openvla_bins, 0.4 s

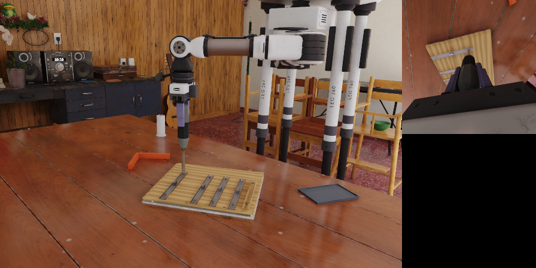R -55 -40 1036, 0 96 26, 27 -25 93, 34. Base. Camera 439, 2 -96 -27

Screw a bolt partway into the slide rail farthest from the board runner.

128 120 126 128 128 128 0 128 128 128
